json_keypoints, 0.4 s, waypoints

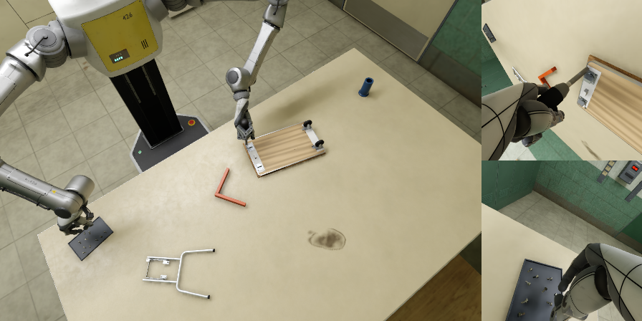R 509 -496 814, 9 3 -100, -13 -99 -4, 0, tips 18 40 122, 19 62 124, 7 47 80, -11 44 72. L 598 257 899, 92 25 -31, -7 87 49, 0, tips 25 -81 121, 25 -84 102, 5 -56 89, -12 -44 80. Base. Camera 1122 -135 1894, -41 23 -88, 57 82 -5
{"right": {"points": [498.5, -498.5, 933.6, 510.3, -485.6, 814.5, 507.7, -505.4, 813.8], "thumb": [17.8, 39.6, 122.4], "index": [19.2, 61.5, 123.6], "middle": [6.7, 47.4, 80.4], "ring": [-11.0, 43.7, 71.6]}, "left": {"points": [487.5, 226.7, 936.5, 596.9, 265.2, 904.0, 598.3, 247.8, 894.2], "thumb": [24.7, -80.9, 121.3], "index": [25.0, -84.1, 102.1], "middle": [5.5, -56.0, 88.7], "ring": [-12.3, -43.6, 79.8]}, "base": [0.0, 0.0, 0.000]}

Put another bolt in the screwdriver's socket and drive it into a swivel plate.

{"right": {"points": [498.6, -498.2, 933.7, 510.5, -485.5, 814.6, 507.9, -505.3, 813.9], "thumb": [17.8, 39.9, 122.1], "index": [18.6, 61.3, 124.0], "middle": [6.4, 47.3, 79.9], "ring": [-11.0, 43.4, 71.3]}, "left": {"points": [486.7, 227.4, 935.8, 596.0, 265.9, 903.1, 597.4, 248.5, 893.3], "thumb": [28.6, -95.4, 109.7], "index": [24.7, -78.4, 100.8], "middle": [5.5, -55.7, 85.3], "ring": [-12.5, -44.2, 75.5]}, "base": [0.0, -0.2, 0.000]}
